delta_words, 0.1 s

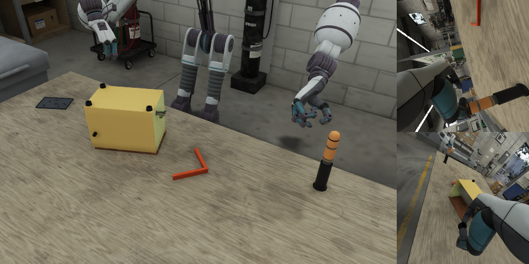R -381 624 1412, 0 100 0, 47 0 -88, 7, tips 24 37 133, 28 73 135, 9 56 79. L 389 633 919, 27 39 -88, 96 0 29, 16, tips 24 -33 133, 25 -84 135, 8 -54 93. Base. Camera 856, 0 58 81, 100 0 0

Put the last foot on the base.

R right 32 up 7 near 34 ccw 2 close 7t500504498i501495498m500499501 L right 0 tipaway 0 open 1i500500499m500500499 B500500500
